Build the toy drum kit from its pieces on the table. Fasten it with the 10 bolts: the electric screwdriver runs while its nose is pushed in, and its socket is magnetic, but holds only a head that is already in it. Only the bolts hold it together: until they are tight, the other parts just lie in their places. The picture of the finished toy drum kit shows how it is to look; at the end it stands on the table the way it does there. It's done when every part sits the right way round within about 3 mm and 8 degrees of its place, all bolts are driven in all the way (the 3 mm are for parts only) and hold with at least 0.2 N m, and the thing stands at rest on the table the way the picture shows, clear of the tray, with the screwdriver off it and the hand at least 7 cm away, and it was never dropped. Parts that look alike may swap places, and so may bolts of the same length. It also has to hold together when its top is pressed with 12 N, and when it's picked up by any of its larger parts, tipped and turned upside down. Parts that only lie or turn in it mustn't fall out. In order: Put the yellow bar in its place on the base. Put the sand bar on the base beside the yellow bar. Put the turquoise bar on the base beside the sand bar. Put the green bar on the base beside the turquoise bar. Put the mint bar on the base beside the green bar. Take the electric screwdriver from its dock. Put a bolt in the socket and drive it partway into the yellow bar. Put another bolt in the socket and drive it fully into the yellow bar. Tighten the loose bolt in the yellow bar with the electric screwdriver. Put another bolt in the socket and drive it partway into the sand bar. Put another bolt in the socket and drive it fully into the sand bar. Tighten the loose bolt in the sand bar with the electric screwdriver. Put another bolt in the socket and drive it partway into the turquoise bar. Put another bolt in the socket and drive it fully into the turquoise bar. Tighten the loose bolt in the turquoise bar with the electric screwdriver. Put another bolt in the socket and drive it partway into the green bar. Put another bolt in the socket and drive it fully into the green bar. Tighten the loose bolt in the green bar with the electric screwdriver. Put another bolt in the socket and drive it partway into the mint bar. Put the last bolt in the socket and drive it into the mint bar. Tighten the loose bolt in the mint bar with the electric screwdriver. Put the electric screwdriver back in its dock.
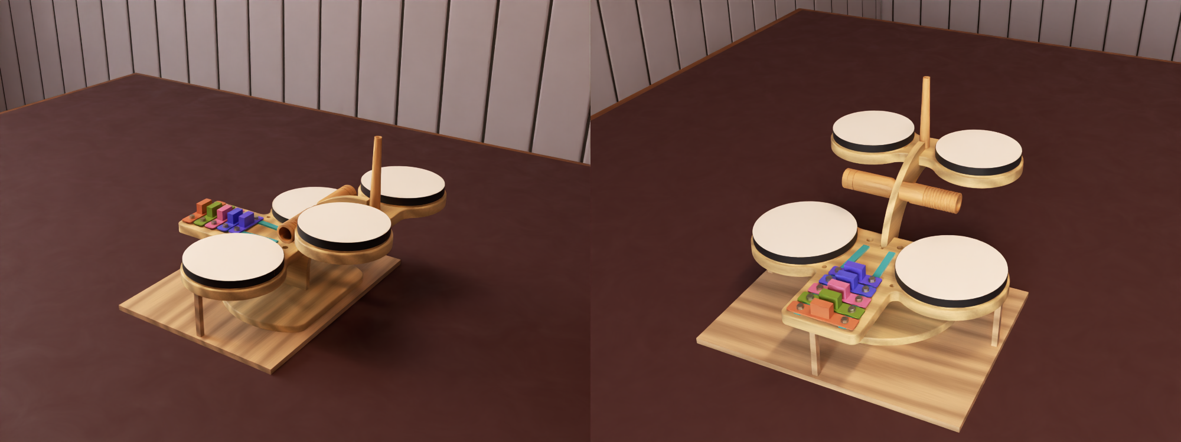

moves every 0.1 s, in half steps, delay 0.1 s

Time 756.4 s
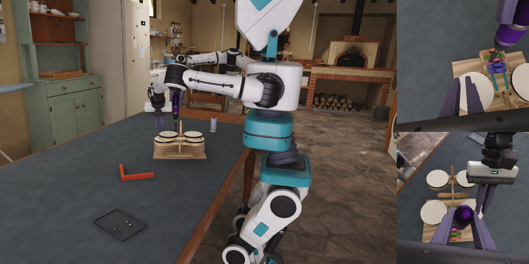C517 R473580617497578438400501507035e550518669 L454613606499587549599496511013e484532508

L499520498501498502500
L500514497
L500512497
L500510497
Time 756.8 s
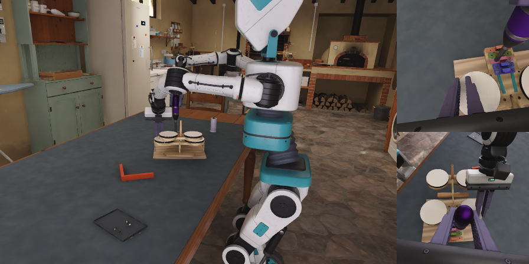C517 R473580617497578438400501507035e550518669 L454617606497587549599497512013e483534508

L500508500
L500510500
hold
L502512499
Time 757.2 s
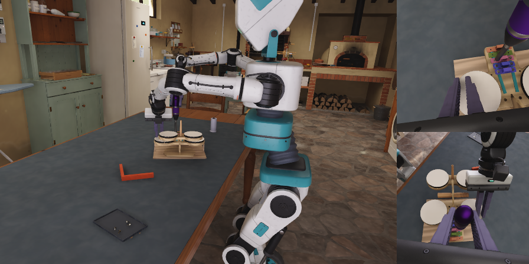C517 R473580617497578438400501507035e550518669 L454617606497587549599497512012e483534508

hold
hold
hold
hold
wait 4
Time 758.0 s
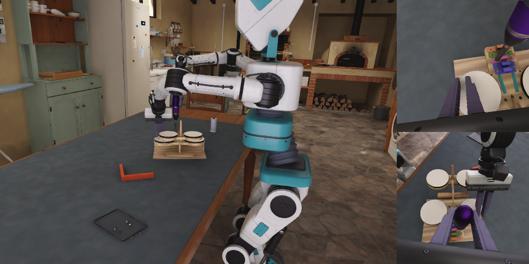C517 R473580617497578438400501507035e550518669 L454617606497587549599497512012e483534508

hold
hold
hold
hold
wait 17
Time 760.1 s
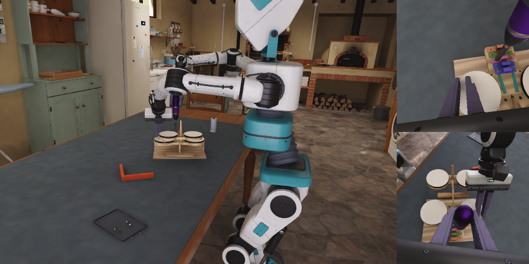C517 R473580617497578438400501507035e550518669 L454617606497587549599497512012e483534508

hold
hold
hold
hold
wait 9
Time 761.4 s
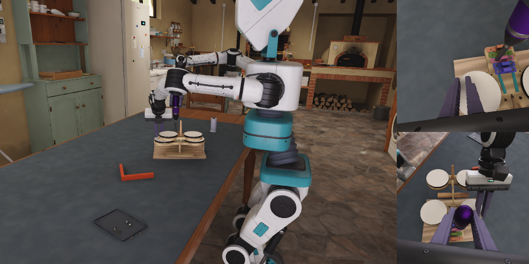C517 R473580617497578438400501507035e550518669 L454617606497587549599497512012e483534508

hold
hold
hold
hold
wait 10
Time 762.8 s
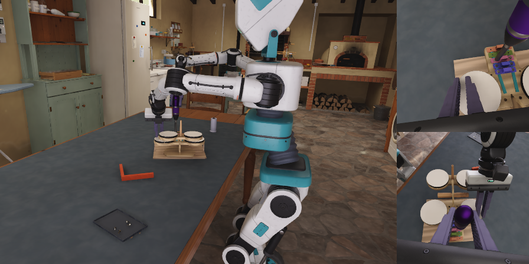C517 R473580617497578438400501507035e550518669 L454617606497587549599497512012e483534508

hold
hold
hold
hold
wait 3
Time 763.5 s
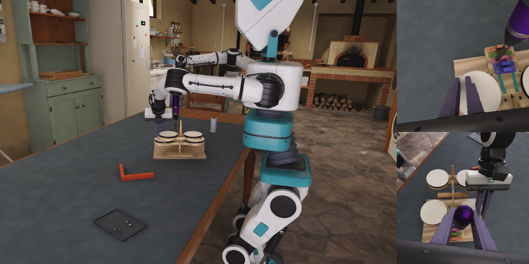C517 R473580617497578438400501507035e550518669 L454617606497587549599497512012e483534508

hold
hold
hold
hold
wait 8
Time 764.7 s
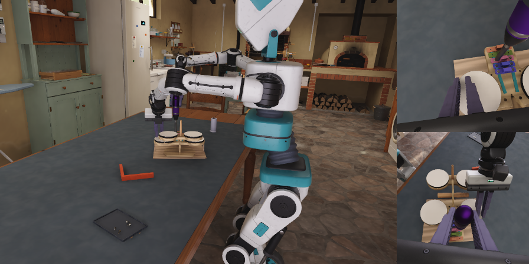C517 R473580617497578438400501507035e550518669 L454617606497587549599497512012e483534508

hold
hold
hold
hold
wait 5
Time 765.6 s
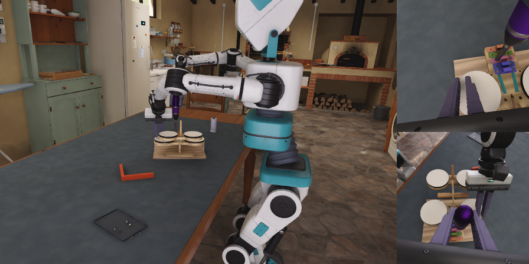C517 R473580617497578438400501507035e550518669 L454617606497587549599497512012e483534508

hold
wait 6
R498502501
R499506506
R498510507
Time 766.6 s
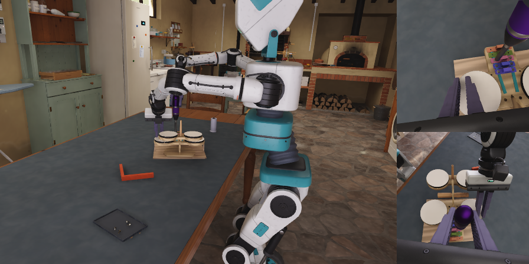C517 R473580617497578438400501507035e550518669 L454617606497587549599497512012e483534508

R498508504
R498506501
R498506501
R500506503
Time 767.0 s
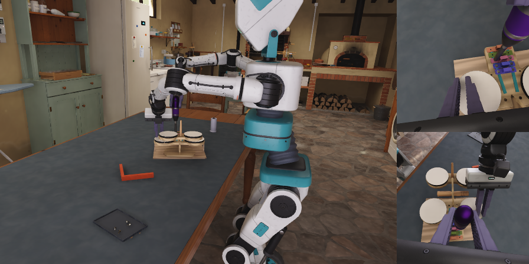C517 R473582617497578438400501507035e550519669 L454617606497587549599497512012e483534508

hold
hold
hold
hold
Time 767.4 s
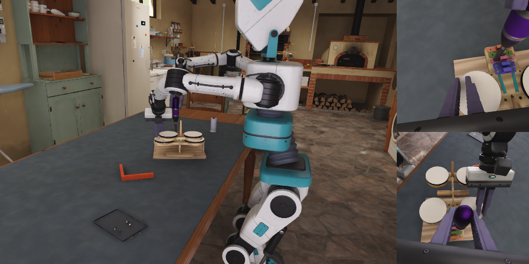C517 R473583618497578438400501507035e550520669 L454617606497587549599497512012e483534508

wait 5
R500500500
hold
hold
R501500502
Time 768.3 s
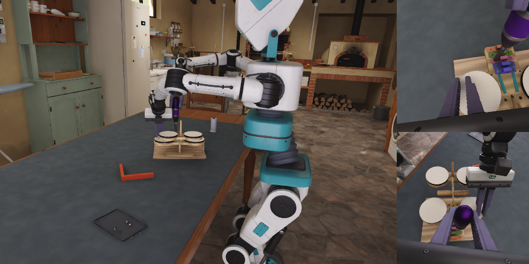C517 R473583618497578438400501507035e550520669 L454617606497587549599497512012e483534508

R500500503
R497500502
R497500500
R498500497
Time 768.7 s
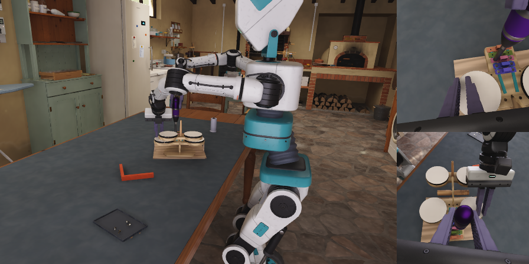C517 R473583618497578438400501507035e550520669 L454617606497587549599497512012e483534508

R500500497
R502500499
R501500502
R500500503e498496497
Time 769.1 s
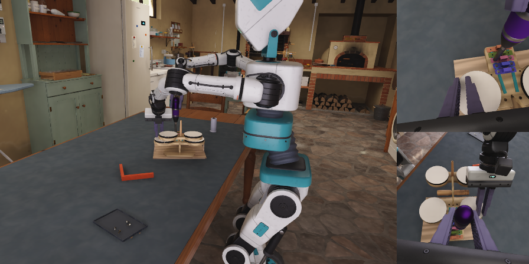C517 R473583618496579439400501507035e550519670 L454617606497587549599497512012e483534508

hold
R497502500
hold
R500502500
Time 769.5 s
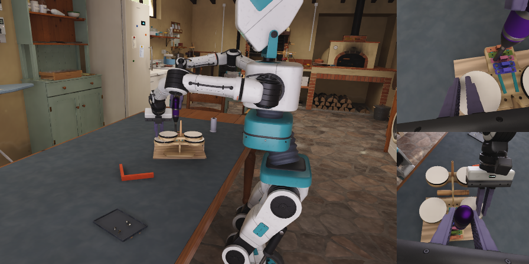C517 R473583618497579438400501507035e550519669 L454617606497587549599497512012e483534508

R500502500
hold
R500502500499500498500
hold
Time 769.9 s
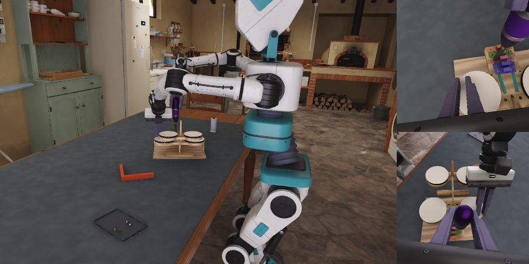C517 R473583618497579438400501507035e550519669 L454617606497587550599497512012e483535508

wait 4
R500504500
R500508500
R500512500
R500514500
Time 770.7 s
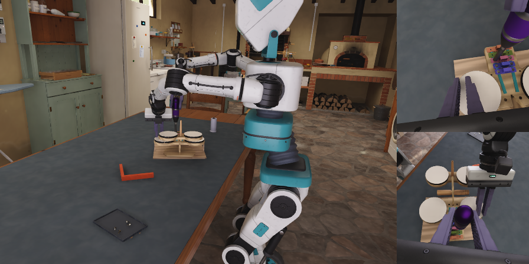C517 R473584618496579438400501507035e550519669 L454617606497587550599497512012e483535508

R500514500
hold
R499512498
hold
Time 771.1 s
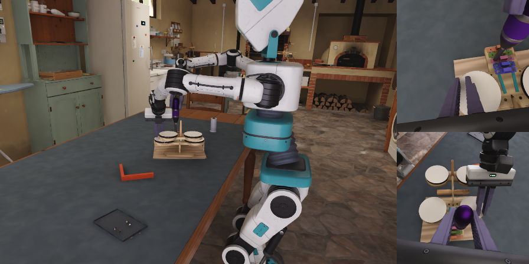C517 R473584618497578438400501507035e550519669 L454617606497587550599497512012e483535508

R500512500
R500512500
hold
hold
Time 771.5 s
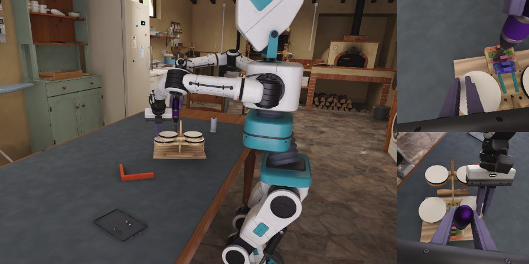C517 R473584618497578438400501507035e550519669 L454617606497587550599497512012e483535508

hold
hold
R499512498
hold
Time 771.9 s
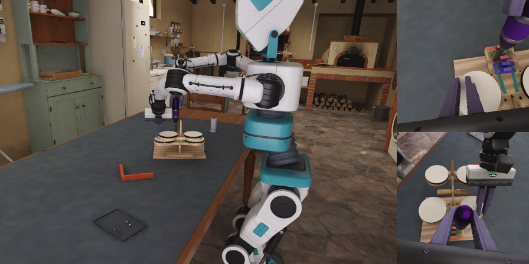C517 R473585618497579438400501507035e549520669 L454617606497587550599497512012e483535508

R500512500
hold
R500512500
hold
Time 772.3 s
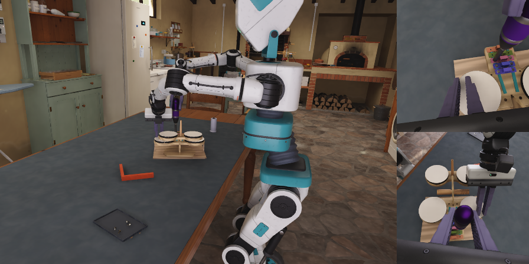C517 R473585618497578438400501507035e549520669 L454617606497587550599497512012e483535508

hold
hold
hold
hold
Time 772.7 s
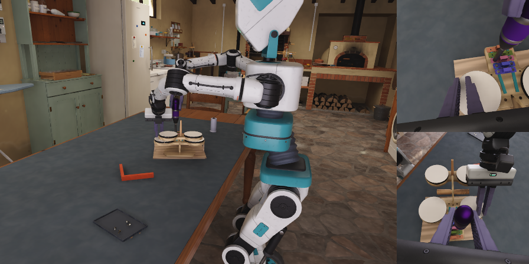C517 R473585618497579438400501507035e549520669 L454617606497587550599497512012e483535508

hold
hold
hold
hold
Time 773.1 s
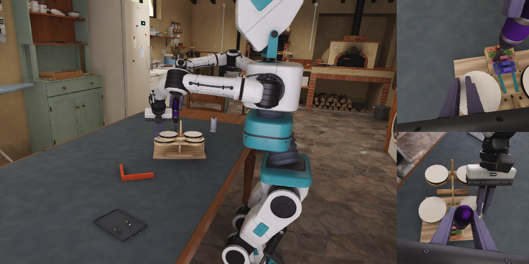C517 R473585618497579438400501506035e549520669 L454617606497587550599497512012e483535508

hold
hold
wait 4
R500506500
R500498500
